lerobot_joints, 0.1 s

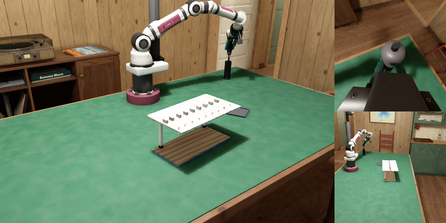R joints -76 56 52 20 78 -112, -4 601 189, -55 32 -77, 50 87 0, 29. Camera 1231 -710 570, -75 52 -41, 57 82 0
{"j1.pos": -76.2, "j2.pos": 55.8, "j3.pos": 52.2, "j4.pos": 19.9, "j5.pos": 77.6, "j6.pos": -111.7, "grip.pos": 37}

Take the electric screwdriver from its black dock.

{"j1.pos": -76.1, "j2.pos": 53.4, "j3.pos": 45.5, "j4.pos": 14.6, "j5.pos": 86.4, "j6.pos": -108.7, "grip.pos": 0}
